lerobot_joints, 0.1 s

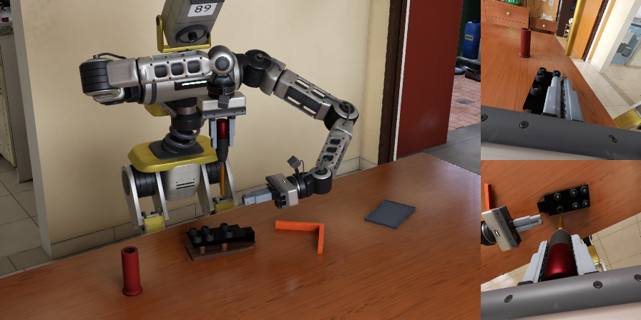R joints 112 21 -91 94 -69 95 80, 412 -43 289, 0 0 -100, -11 -99 0, 32. L joints 56 44 -81 89 -20 50 -105, 421 23 120, -11 -99 -12, -99 11 0, 4. Torso joints 363. Base. Camera 1903 -668 916, -84 38 -39, 41 91 0
{"right_j1.pos": 111.9, "right_j2.pos": 21.5, "right_j3.pos": -90.9, "right_j4.pos": 94.4, "right_j5.pos": -69.0, "right_j6.pos": 95.3, "right_j7.pos": 79.9, "right_grip.pos": 29, "left_j1.pos": 55.7, "left_j2.pos": 44.0, "left_j3.pos": -81.1, "left_j4.pos": 88.9, "left_j5.pos": -20.2, "left_j6.pos": 49.7, "left_j7.pos": -104.7, "left_grip.pos": 3, "t1.pos": 363.3, "forward.pos": 0.0, "left.pos": 0.0, "turn_left.pos": 0.0}

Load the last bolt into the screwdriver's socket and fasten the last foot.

{"right_j1.pos": 112.0, "right_j2.pos": 21.5, "right_j3.pos": -90.8, "right_j4.pos": 94.4, "right_j5.pos": -68.9, "right_j6.pos": 95.4, "right_j7.pos": 79.9, "right_grip.pos": 20, "left_j1.pos": 55.1, "left_j2.pos": 39.8, "left_j3.pos": -81.3, "left_j4.pos": 88.3, "left_j5.pos": -21.2, "left_j6.pos": 46.5, "left_j7.pos": -104.0, "left_grip.pos": 5, "t1.pos": 363.4, "forward.pos": 0.0, "left.pos": 0.0, "turn_left.pos": 0.0}
